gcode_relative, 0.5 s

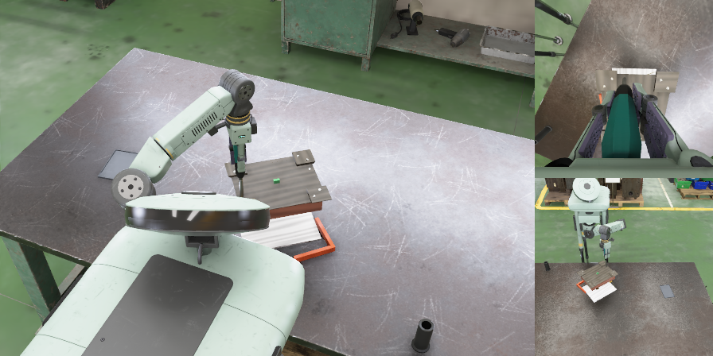R 655 168 319, -3 0 -100, 80 60 -3, 27. Base. Camera -468 -399 1448, 67 29 -69, 39 -92 -1

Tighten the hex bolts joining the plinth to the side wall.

G91 G1 X0.0 Y0.0 Z0.0 A0.0 B0.0 C0.0 S0.0
